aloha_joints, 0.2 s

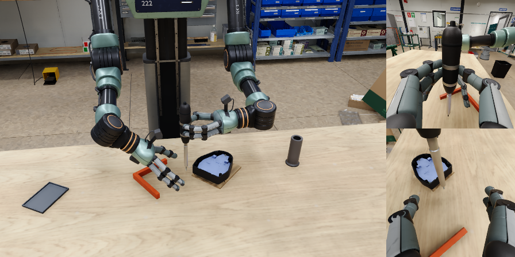R joints 26 -3 55 47 -82 -6, 548 -27 85, 0 76 -64, 100 0 0, 126, tips 0 -71 146, 12 73 147, -12 73 146. L joints 18 1 65 90 -85 -7, 534 10 222, 9 -100 -3, -100 -9 0, 24, tips 0 21 145, 12 -21 145, -12 -20 146. Torso joints 802. Base. Camera 1354 -86 720, -84 12 -52, 14 99 0
[0.322, 0.013, 1.135, 1.564, -1.485, -0.114, 0.19, 0.000, 0.021, 0.145, 0.012, -0.021, 0.145, -0.012, -0.020, 0.146, 0.456, -0.060, 0.953, 0.827, -1.438, -0.107, 1.00, 0.000, -0.071, 0.146, 0.012, 0.073, 0.147, -0.012, 0.073, 0.146, 0.802, 0.000, 0.000, 0.000]

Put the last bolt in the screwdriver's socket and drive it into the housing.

[0.322, 0.013, 1.137, 1.564, -1.485, -0.113, 0.07, 0.000, -0.007, 0.132, 0.012, 0.000, 0.138, -0.012, 0.003, 0.136, 0.455, -0.060, 0.954, 0.828, -1.438, -0.105, 1.00, 0.000, -0.075, 0.145, 0.012, 0.074, 0.147, -0.012, 0.073, 0.147, 0.802, 0.000, 0.001, 0.000]
